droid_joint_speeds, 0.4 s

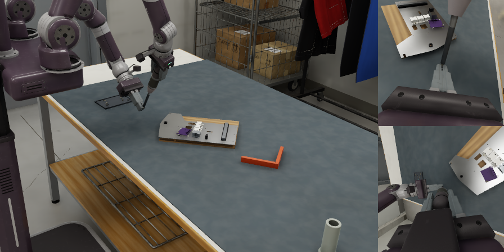R joints 5 25 35 98 72 33 -78, 460 -111 241, 20 49 -85, 18 -87 -46, 36. L joints -5 51 77 30 81 48 30, 442 -7 65, 8 -74 -67, -99 -12 1, 2. Torso joints 814. Base. Camera -435 -1485 845, 54 71 -45, 80 -60 2

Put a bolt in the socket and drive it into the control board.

[-0.01, 0.00, 0.01, -0.01, 0.02, -0.01, -0.01, 0.72, 0.00, 0.00, 0.00, 0.00, 0.00, 0.00, 0.00, 1.00, 0.000, 0.000, 0.000, 0.000]
